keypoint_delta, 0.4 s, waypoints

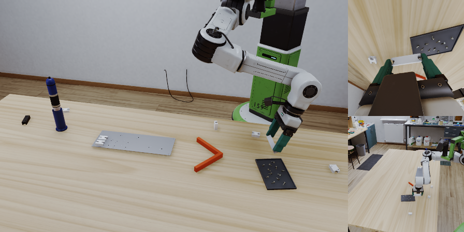R 359 651 874, -30 95 -2, 0 -2 -100, 80. Base. Camera 721, 0 53 85, 100 0 0

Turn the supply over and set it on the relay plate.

R374492483585510489522509519
